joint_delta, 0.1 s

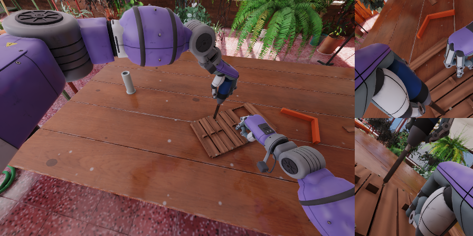R joints 37 40 -23 110 38 -27 2, 550 -147 27, 48 27 -84, 73 42 54, 0, tips 21 44 81, 17 47 124, 7 44 75, -10 40 66. L joints 123 21 -97 79 96 -46 -3, 593 -50 145, -1 -2 -100, -50 86 -1, 25, tips 14 -26 124, 21 -69 125, 4 -64 123, -12 -64 122. Torso joints 361. Base. Head 13 50. Camera 181 17 476, 63 14 -77, 22 -97 0

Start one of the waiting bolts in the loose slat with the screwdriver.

R499500501501499500500500t500500500i500501501m500500499r500500500 L501501501502501499501485t505470489i499520494m500505498 B500500500 E499500
